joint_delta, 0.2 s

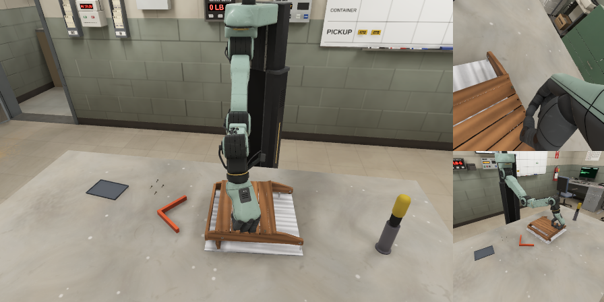R joints -37 51 61 5 -93 -26, 639 444 107, -7 -30 -95, 45 84 -30, 0, tips 22 46 128, 25 64 131, 8 52 85, -13 49 75. Torso joints 537. Base. Camera 1147 823 768, -64 -56 -53, -65 76 -1

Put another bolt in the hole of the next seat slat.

R478529436489530533500t500501499i500499499m500500500r500500499 B500500500
